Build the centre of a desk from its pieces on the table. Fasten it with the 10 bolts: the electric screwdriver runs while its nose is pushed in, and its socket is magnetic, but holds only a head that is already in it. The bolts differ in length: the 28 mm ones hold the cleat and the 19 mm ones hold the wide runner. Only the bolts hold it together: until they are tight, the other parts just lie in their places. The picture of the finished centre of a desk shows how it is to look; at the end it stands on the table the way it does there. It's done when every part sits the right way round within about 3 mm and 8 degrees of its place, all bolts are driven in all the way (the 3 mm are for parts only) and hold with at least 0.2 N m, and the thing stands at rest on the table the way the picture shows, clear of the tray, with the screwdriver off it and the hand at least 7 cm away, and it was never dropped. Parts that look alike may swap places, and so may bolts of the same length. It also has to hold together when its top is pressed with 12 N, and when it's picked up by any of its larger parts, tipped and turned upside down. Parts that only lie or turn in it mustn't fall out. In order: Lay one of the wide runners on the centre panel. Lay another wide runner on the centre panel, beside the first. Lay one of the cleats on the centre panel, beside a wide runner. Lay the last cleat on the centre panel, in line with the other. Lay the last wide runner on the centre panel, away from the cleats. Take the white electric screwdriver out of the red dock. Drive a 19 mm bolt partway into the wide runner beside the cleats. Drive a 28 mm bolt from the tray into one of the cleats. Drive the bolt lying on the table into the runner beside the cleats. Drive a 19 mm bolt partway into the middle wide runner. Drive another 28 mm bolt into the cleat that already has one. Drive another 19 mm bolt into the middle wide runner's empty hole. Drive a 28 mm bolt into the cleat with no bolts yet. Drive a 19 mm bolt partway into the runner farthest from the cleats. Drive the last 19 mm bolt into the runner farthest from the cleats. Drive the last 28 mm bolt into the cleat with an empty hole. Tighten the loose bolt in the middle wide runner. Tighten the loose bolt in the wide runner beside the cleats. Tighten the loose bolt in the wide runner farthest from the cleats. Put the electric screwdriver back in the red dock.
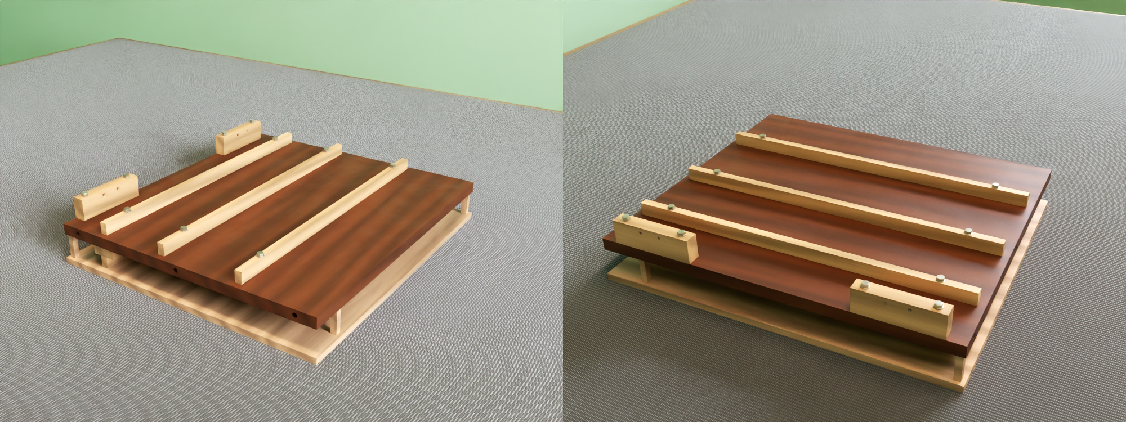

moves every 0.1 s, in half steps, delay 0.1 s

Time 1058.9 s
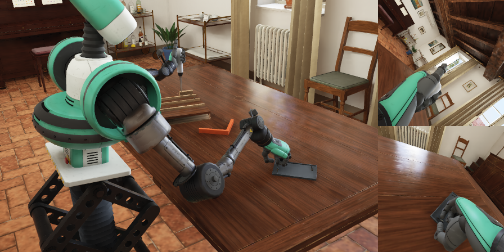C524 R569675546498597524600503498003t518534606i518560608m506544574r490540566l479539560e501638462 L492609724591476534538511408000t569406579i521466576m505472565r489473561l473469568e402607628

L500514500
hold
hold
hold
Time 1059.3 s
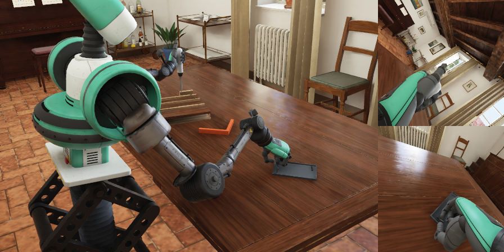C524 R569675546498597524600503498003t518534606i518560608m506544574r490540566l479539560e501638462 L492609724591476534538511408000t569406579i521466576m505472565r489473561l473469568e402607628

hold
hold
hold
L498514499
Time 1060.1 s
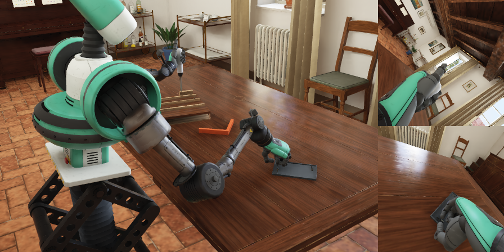C524 R569675546498597524600503498003t518534606i518560608m506544574r490540566l479539560e501638462 L492609724591476534538511408000t569406579i521466576m505472565r489473561l473469568e402607628

hold
L500514500
hold
hold
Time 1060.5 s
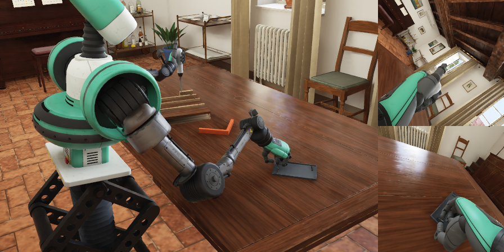C524 R569675546498597524600503498003t518534606i518560608m506544574r490540566l479539560e501638462 L492609724591476534538511408000t569406579i521466576m505472565r489473561l473469568e402607628

hold
hold
L499514502
hold
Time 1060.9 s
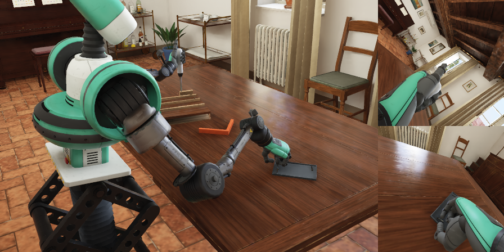C524 R569675546498597524600503498003t518534606i518560608m506544574r490540566l479539560e501638462 L492609724591476534538511408000t569406579i521466576m505472565r489473561l473469568e402607628

hold
hold
hold
hold
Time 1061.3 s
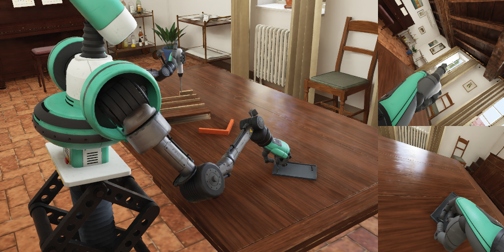C524 R569675546498597524600503498003t518534606i518560608m506544574r490540566l479539560e501638462 L492609724591476534538510408000t569406579i521466576m505472565r489473561l473469568e402607628

hold
L500514500
hold
hold
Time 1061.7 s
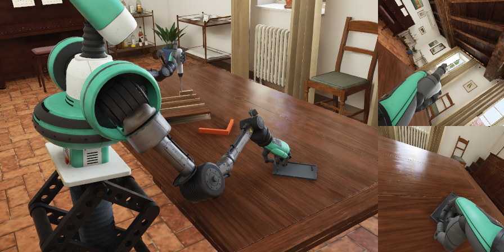C524 R569675546498597524600503498003t518534606i518560608m506544574r490540566l479539560e501638462 L492609724591476535538510408000t569406579i521466576m505472565r489473562l473468568e403607628

hold
hold
hold
hold
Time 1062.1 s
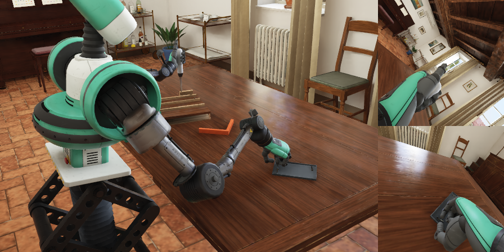C524 R569675546498597524600503498003t518534606i518560608m506544574r490540566l479539560e501638462 L492609724591476534538510408000t569406579i521466576m505472565r489473562l473469568e403607628

hold
hold
hold
hold
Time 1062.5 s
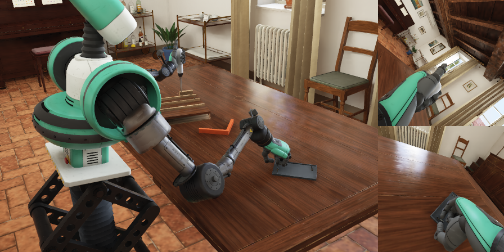C524 R569675546498597524600503498003t518534606i518560608m506544574r490540566l479539560e501638462 L492609724591476534538510408000t569406579i521466576m505472565r489473562l473469568e403607628

hold
hold
hold
hold
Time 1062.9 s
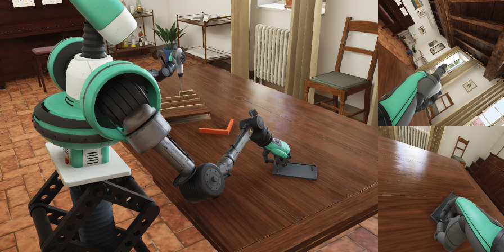C524 R569675546498597524600503498003t518534606i518560608m506544574r490540566l479539560e501638462 L492609724591476534538510408000t569406579i521466576m505472565r489473562l473469568e403607628

hold
hold
hold
hold
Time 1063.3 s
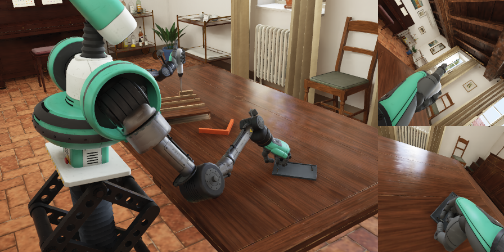C524 R569675546498597524600503498003t518534606i518560608m506544574r490540566l479539560e501638462 L492609724591476534538510408000t569406579i521466576m505472565r489473562l473469568e403607628

hold
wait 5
R504500501500498500500
R508500503500496500500
R512502502500494500500
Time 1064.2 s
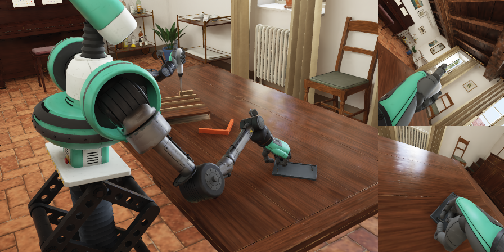C524 R569675546498597524600503499003t518534606i518560608m506544574r490540566l479539560e501638462 L492609724591476534538510408000t569406579i521466576m505472565r489473562l473469568e403607628

R512506502500494500500
R508510503500496500500
R501512503
R499512502
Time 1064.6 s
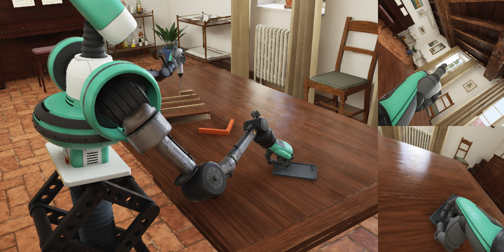C524 R571676546497597524600503503003t518534606i518560608m506544574r490540566l479539560e501637462 L492609724591476534538510408000t569406579i521466576m505472565r489473562l473469568e403607628

R499510502
R499508502
Rt500500501
R502500501
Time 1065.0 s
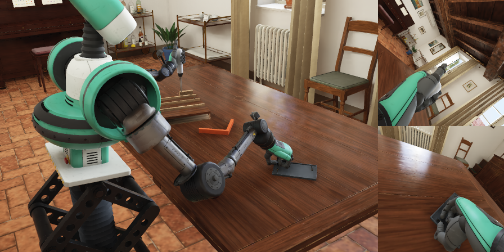C524 R571677546497597525600502503003t518534605i518560608m506544574r490540566l479539560e501637463 L492609724591476534538510408000t569406579i521466576m505472565r489473562l473469568e403607628

hold
Rt499500502
R499502502
hold
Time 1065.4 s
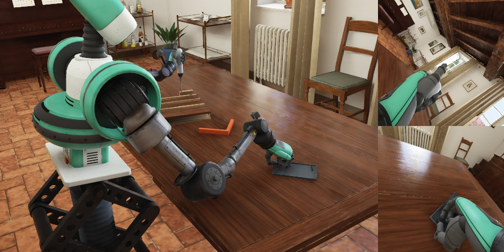C524 R571677546497597525600503503002t518534607i518560608m506544574r490540566l479539560e501637463 L492609724591476534538510408000t569406579i521466576m505472565r489473562l473469568e403607628

hold
hold
hold
hold
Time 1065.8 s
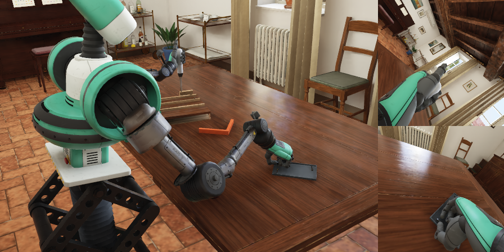C524 R571677546497597525600502503002t518535607i518560608m506544574r490540566l479539560e501637463 L492609724591476534538510408000t569406579i521466576m505472565r489473562l473469568e403607628

hold
Rt500499500
hold
hold
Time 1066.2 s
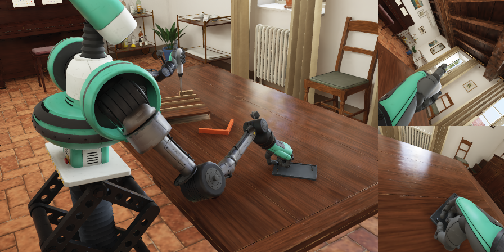C524 R571677546497597524600503503002t518535607i518560608m506544574r490540566l479539560e501637463 L492609724591476534538510408000t569406579i521466576m505472565r489473562l473469568e403607628

R501502503500508500500
R504504501500518500500
R508504503500526500500t499500500
R508502501498528499500
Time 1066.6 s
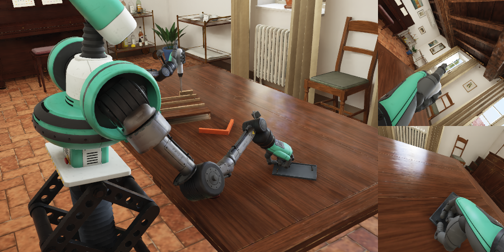C524 R572677546499597525600503494003t518534606i518560608m506544574r490540566l479539560e501638464 L492609724591476534538510408000t569406579i521466576m505472565r489473562l473469568e403607628

R508502501498528499500
R508502501500528500500
R506500500500528500500
R506500500498528499500t501500500
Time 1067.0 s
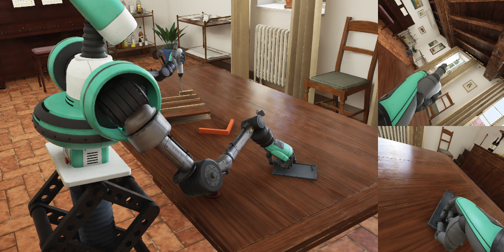C524 R573677546504597525597503474002t517534606i518560608m506544574r490540566l479539560e500638469 L492609724591476534538511408000t569406579i521466576m505472565r489473562l473469568e403607628

R507502498498528499500
R506504500500528500500
R506502500500528500500
R505502498500528500500
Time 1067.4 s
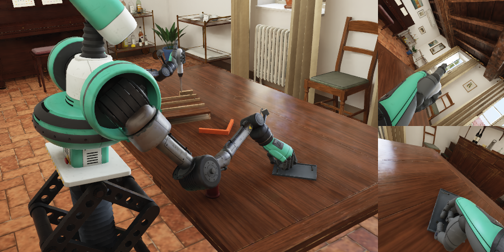C524 R575678545509597523588503453002t518534606i518560608m506544574r490540566l479539560e499638476 L492609724591476534538510408000t569406579i521466576m505472565r489473562l473469568e403607628

R503504499500520500500
hold
hold
hold
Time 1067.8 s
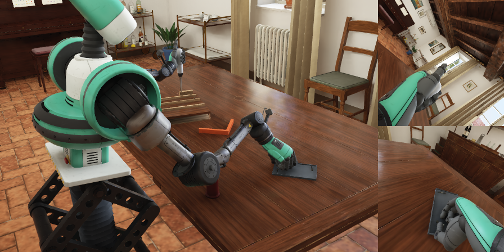C524 R575678545511597522583503445002t518534606i519559607m506544574r490540566l479539560e499637479 L492609724591476534538510408000t569406579i521466576m505472565r489473562l473469568e403607628

Re470514525
Ri499501501
hold
R502504501498500499500
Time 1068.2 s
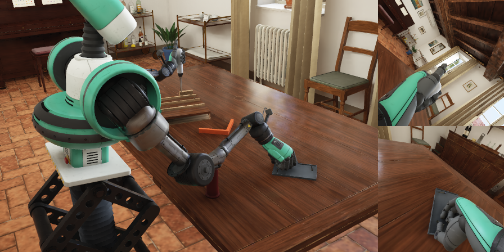C524 R575678545511597522584503445002t518534606i518559607m506544574r490540566l479539560e495639482 L492609724591476534538510408000t569406579i521466576m505472565r489473562l473469568e403607628

hold
hold
hold
hold
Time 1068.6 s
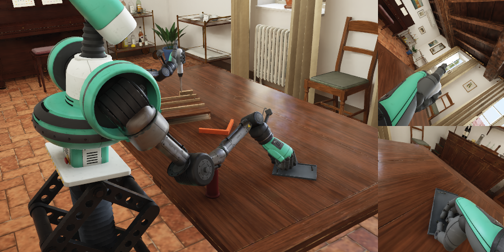C524 R575678545511597522583502445002t518534606i518559607m506544574r490540566l479539560e495639482 L492609724591476534538510408000t569406579i521466576m505472565r489473562l473469568e403607628

R499502502i499501502
R499498502t499500501i499502502
R499496502e510498491
R497492503
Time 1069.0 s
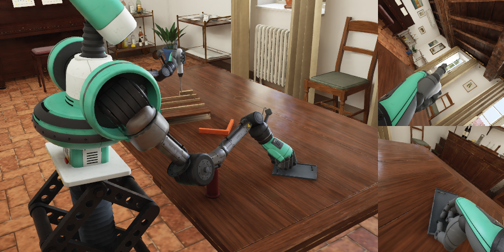C524 R575678545511597522584503445003t517534607i518560609m506544574r490540566l479539560e495639482 L492609724591476534538510408000t569406579i521466576m505472565r489473562l473469568e403607628

R491490507i500500499e510496491
R490490509i500499499
R491492507e509496493
R494496504
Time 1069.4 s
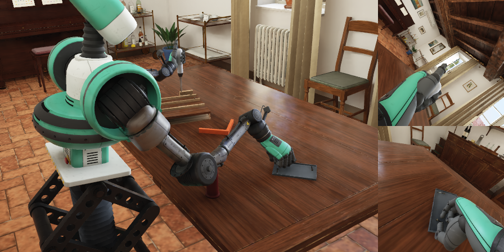C524 R574676546511597522583502445003t517534607i518560608m506544574r490540566l479539560e497638480 L492609724591476534538510408000t569406579i521466576m505472565r489473562l473469568e402607628

hold
hold
hold
hold
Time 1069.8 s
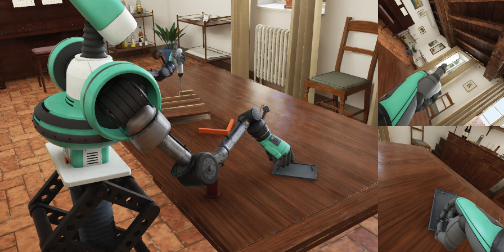C524 R573675546511597522584503445003t517534607i518560608m506544574r490540566l479539560e498638480 L492609724591476534538511408000t569406579i521466576m505472565r489473562l473469568e402607628

hold
hold
hold
hold
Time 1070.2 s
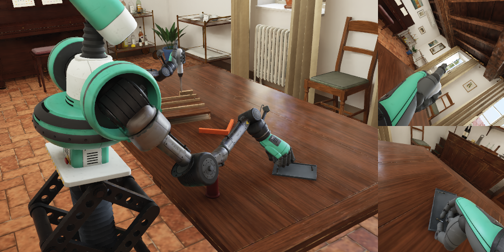C524 R573675546511597522584503445003t517534607i518560608m506544574r490540566l479539560e498638480 L492609724591476534538510408000t569406579i521466576m505472565r489473562l473469568e402607628

hold
hold
hold
hold
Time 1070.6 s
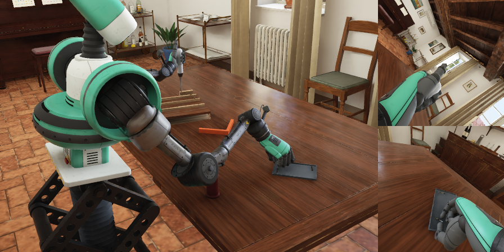C524 R573675546511597522584503445003t517534607i518560608m506544574r490540566l479539560e498638480 L492609724591476534538510408000t569406579i521466576m505472565r489473562l473469568e402607628

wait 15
R501500503500498500500
R504502501500494500500
R506504500500490500500e510494483
R507506498500490500500
R506508500500490500500e513494481
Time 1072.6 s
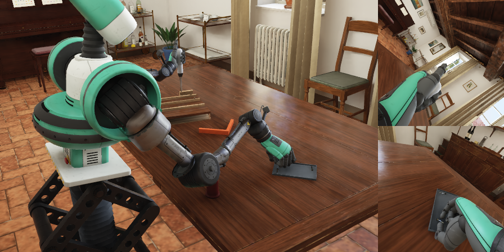C524 R574676546510597522586503449003t517534607i518560608m506544574r490540566l479539560e499638478 L492609724591476534538510408000t569406579i521466576m505472565r489473562l473469568e403607628

R502512501
R500512500
R499510502
R501508503
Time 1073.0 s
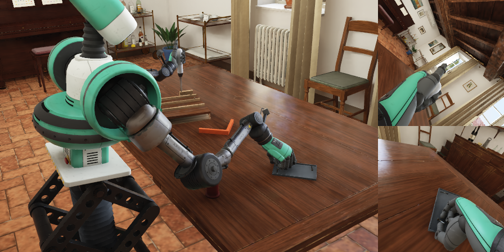C524 R574678546510597523588503452002t517535607i518560608m506544574r490540566l479539560e500637476 L492609724591476534538511408000t569406579i521466576m505472565r489473562l473469568e403607628

R499500502t501500499
R500500500
hold
hold
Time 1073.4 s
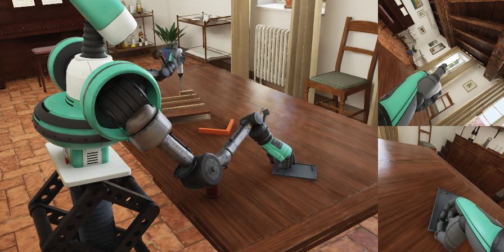C524 R574678546509597523588503452002t518535606i518560608m506544574r490540566l479539560e500637476 L492609724591476534538511408000t569406579i521466576m505472565r489473562l473469568e403607628

hold
Rt500500501
hold
hold
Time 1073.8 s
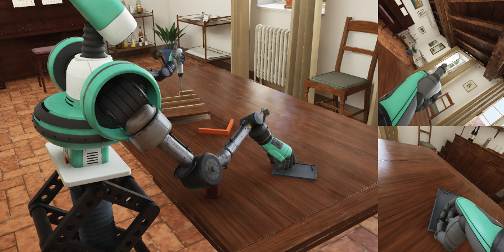C524 R574678545509597523588503452002t518535606i518560608m506544574r490540566l479539560e500637476 L492609724591476534538510408000t569406579i521466576m505472565r489473562l473469568e403607628

hold
hold
hold
hold
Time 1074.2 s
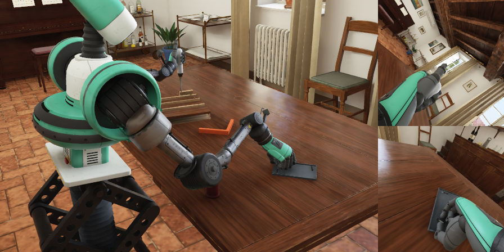C524 R574678545509597523588503452002t518535607i518560608m506544574r490540566l479539560e500637476 L492609724591476534538510408000t569406579i521466576m505472565r489473562l473469568e403607628

hold
hold
R501504503
R501506503
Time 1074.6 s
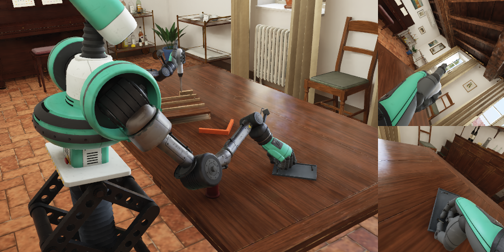C524 R574678546509597523588503452002t518535607i518560608m506544574r490540566l479539560e500637476 L492609724591476534538510408000t569406579i521466576m505472565r489473562l473469568e403607628

R499508502
Rt499501499i500499499
Rt500506497i501493497m500500498r500500498l500500498
R499508502t501512494i502488494m500500497r500500497l501500497
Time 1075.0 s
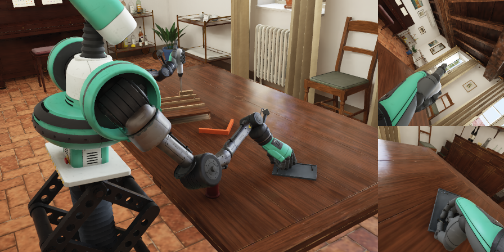C524 R575678546510597523588502452001t518536606i518559607m506544574r490540566l479539560e500637476 L492609724591476534538510408000t569406579i521466576m505472565r489473562l473469568e403607628

Rt502514493i503487493m500500497
R500506500t501509495i502492496m500500497r500500497l501501497
Rt500505498i501495498m500500497r500500497
Rt499499500i499500500m500500497l500500498
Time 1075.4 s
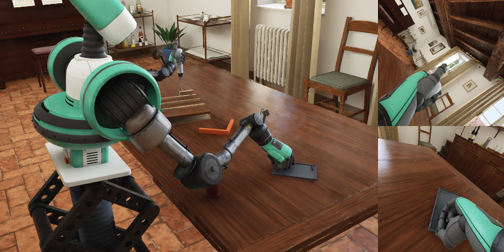C524 R574678546510597523588503452000t518541604i522554606m506544570r490540562l479540556e500637476 L492609724591476534538510408000t569406579i521466576m505472565r489473562l473469568e403607628

R501508503t499497502i497502501m500500497r500500497l500500498
Rt500497502m500500497
Rt500497502i499503502m500500499r500501499
Rt500499501i499501501m500500502r500501501l500500501
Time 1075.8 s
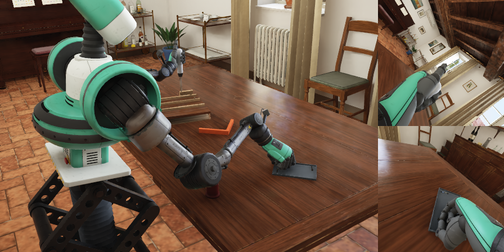C524 R575678546510597523588502452000t518540604i519554605m506544566r490540559l479540554e500637476 L492609724591476534538510408000t569406579i521466576m505472565r489473562l473469568e403607628

Rt500503500i500498500m500500501r500501500l500501500
Rt501506498i501495499m500501499r500501499
Rt502511494i502490495l500501499
Rt502513492i503487493m500501498r500501498l500501498
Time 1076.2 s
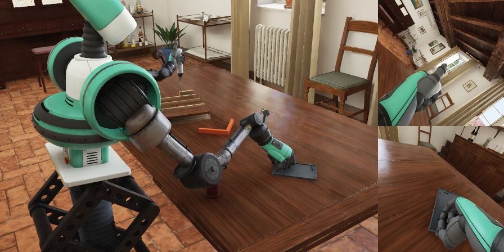C524 R575678546510597523588502452000t518541604i519554606m506544566r490542559l478541553e500637476 L492609724591476534538510408000t569406579i521466576m505472565r489473562l473469568e403607628

Rm500500497r500501498
Rt502514492i503487492r500501498
Rm500500498l500500499
hold
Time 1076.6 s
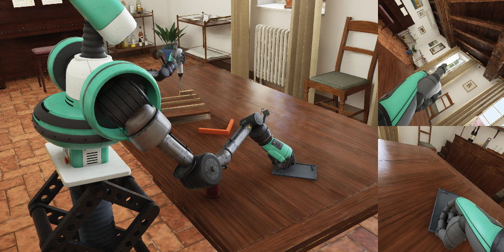C524 R575678546510597523588502452000t518541605i519554606m507544563r490543557l478542552e500637476 L492609724591476534538511408000t569406579i521466576m505472565r489473562l473469568e403607628

hold
Rr500501499
Re438532548
hold
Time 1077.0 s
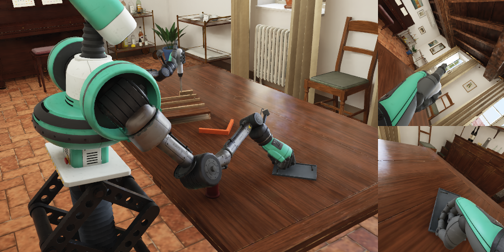C524 R575678546510597523588502452000t518541605i519554606m507545563r490543556l478542551e500637476 L492609724591476534538511408000t569406579i521466576m505472565r489473562l473469568e403607628

hold
R498510499
hold
hold
